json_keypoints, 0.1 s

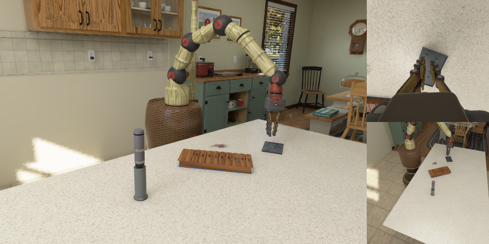R 655 131 73, 1 -1 -100, 67 74 0, 13. Base. Camera 1307 -1064 474, -72 64 -27, 66 75 2
{"arm": {"points": [653.7, 132.1, 192.7, 643.7, 119.1, 72.7, 665.8, 143.6, 72.8]}, "base": [0.0, 0.0, 0.000]}

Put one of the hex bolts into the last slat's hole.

{"arm": {"points": [647.6, 139.1, 192.6, 636.6, 126.6, 72.6, 658.4, 151.3, 72.6]}}
